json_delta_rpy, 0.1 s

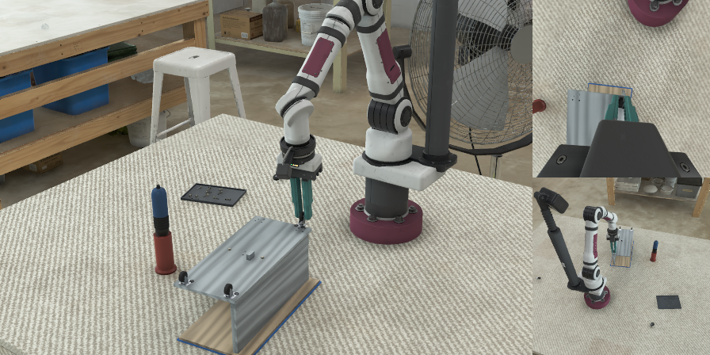R 301 -23 160, -17 -6 -98, -18 98 -2, 9. Camera 1475 824 887, -71 -57 -41, -61 79 -3

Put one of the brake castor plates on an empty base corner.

{"arm": {"position": {"x": 0.6, "y": -0.5, "z": -1.7}, "grip": 0.00}}
